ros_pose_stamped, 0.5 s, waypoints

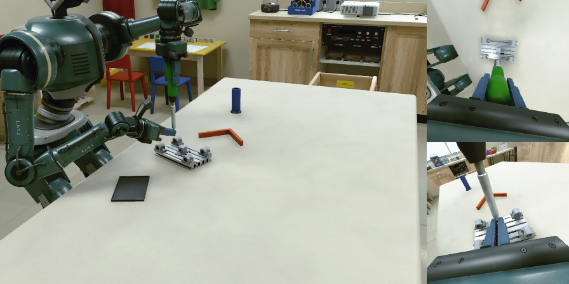R 397 17 111, 44 82 -37, 88 -47 0, 3. L 404 28 292, -1 0 -100, 87 -50 -1, 36. Base. Camera 1052 -1245 682, -34 85 -39, 93 37 -1
right_pose: {position: {x: 0.3966, y: 0.0166, z: 0.1114}, orientation: {x: -0.710, y: -0.427, z: -0.480, w: 0.287}}
right_gripper: {position: 0.0028}
left_pose: {position: {x: 0.4038, y: 0.0277, z: 0.2924}, orientation: {x: -0.865, y: -0.501, z: 0.006, w: 0.001}}
left_gripper: {position: 0.0362}
base: {forward: 0.0000, left: 0.0000, turn_left: 0.000}

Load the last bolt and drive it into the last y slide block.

right_pose: {position: {x: 0.3995, y: 0.0156, z: 0.1138}, orientation: {x: -0.664, y: -0.494, z: -0.451, w: 0.335}}
right_gripper: {position: 0.0000}
left_pose: {position: {x: 0.4039, y: 0.0278, z: 0.2929}, orientation: {x: -0.865, y: -0.501, z: 0.006, w: 0.001}}
left_gripper: {position: 0.0262}
